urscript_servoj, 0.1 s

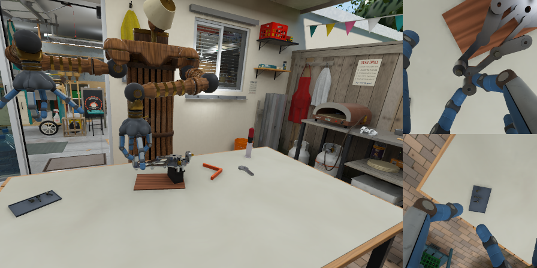R joints 83 89 -81 110 93 -99 27, 561 -534 339, 0 2 -100, 100 0 0, 39, tips 0 -30 179, 146 0 157, 0 29 178, -146 0 157. L joints 3 85 -96 79 86 -83 -5, 669 -170 176, 0 0 -100, -15 99 0, 19, tips 0 18 178, 116 0 177, 0 -21 178, -115 0 177. Torso joints 340. Base. Camera 1549 -221 540, -89 36 -27, 36 93 7
servoj([1.4542, 1.5614, -1.4103, 1.9149, 1.6299, -1.7193, 0.4652]) # right
rq_move(204) # right
set_thumb([0.000, -0.030, 0.179]) # right
set_index([0.146, 0.000, 0.157]) # right
set_middle([0.000, 0.029, 0.178]) # right
set_ring([-0.146, 0.000, 0.157]) # right
servoj([0.0466, 1.4866, -1.6804, 1.3707, 1.5065, -1.4464, -0.0853]) # left
rq_move(230) # left
set_thumb([0.000, 0.018, 0.178]) # left
set_index([0.116, 0.000, 0.177]) # left
set_middle([0.000, -0.021, 0.178]) # left
set_ring([-0.115, 0.000, 0.177]) # left
set_torso([0.340])
set_base([0.000, 0.000, 0.0000])

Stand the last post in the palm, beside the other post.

servoj([1.4613, 1.5599, -1.4138, 1.8966, 1.6067, -1.7199, 0.4346]) # right
set_thumb([0.000, -0.030, 0.178]) # right
set_index([0.146, 0.000, 0.158]) # right
set_middle([0.001, 0.028, 0.179]) # right
set_ring([-0.146, 0.000, 0.158]) # right
servoj([0.0470, 1.4844, -1.6820, 1.3709, 1.5051, -1.4445, -0.0852]) # left
rq_move(249) # left
set_thumb([0.000, 0.010, 0.174]) # left
set_index([0.116, 0.000, 0.176]) # left
set_middle([0.001, -0.011, 0.173]) # left
set_base([0.000, 0.000, -0.0002])
